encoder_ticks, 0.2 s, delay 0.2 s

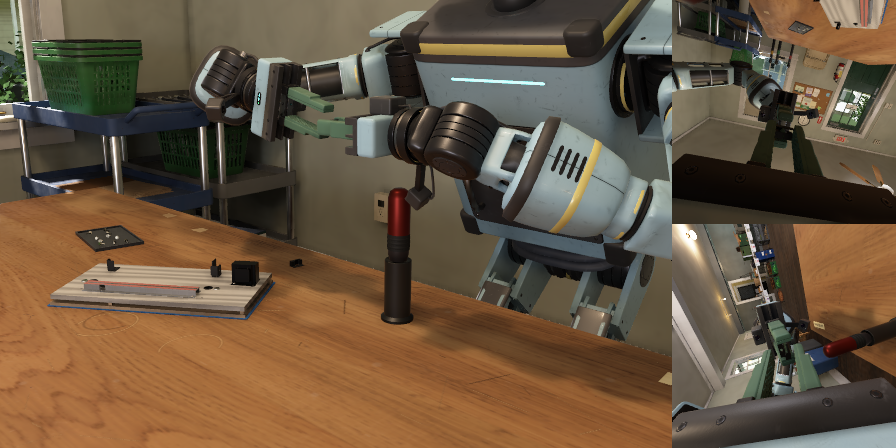R joints 102 54 -68 110 -40 43 32, 488 -78 290, 1 97 -22, -1 -22 -97, 26. L joints 86 31 -56 106 -58 35 -51, 490 -51 283, -1 -100 -1, 100 -1 -1, 22. Torso joints 369. Base. Camera 1189 630 409, -69 -67 -26, -70 72 0
3208,2665,1277,3303,1594,2534,2416,26,3029,2398,1412,3251,1391,2449,1463,22,369,0,0,2048

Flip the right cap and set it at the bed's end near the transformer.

3210,2649,1271,3301,1584,2523,2422,26,3028,2398,1412,3250,1391,2449,1463,13,369,0,0,2048
